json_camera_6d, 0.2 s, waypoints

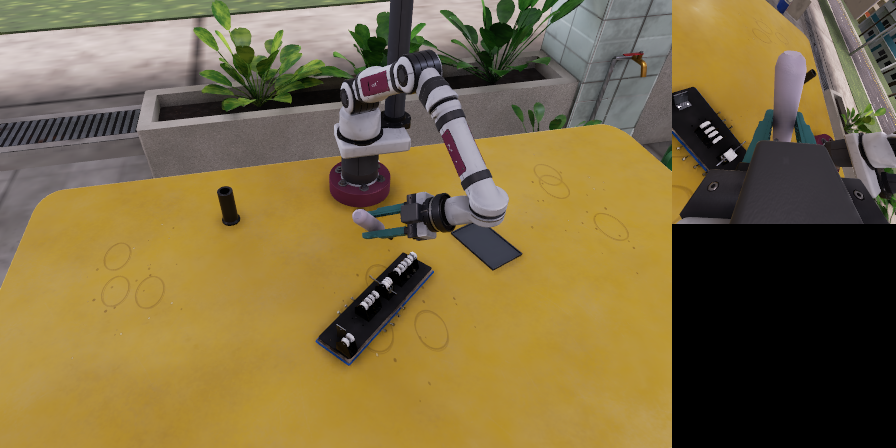R 66 2 961, -77 13 63, 1 -98 22, 29. Camera 860, -2 -73 -68
{"arm": {"position": [0.066, 0.002, 0.961], "rotation": [-0.642, -0.175, -0.746, 0.010, -0.975, 0.220], "gripper": 0.029}}

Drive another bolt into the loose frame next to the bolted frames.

{"arm": {"position": [0.077, -0.019, 0.965], "rotation": [-0.558, -0.410, -0.722, 0.177, -0.908, 0.379], "gripper": 0.000}}
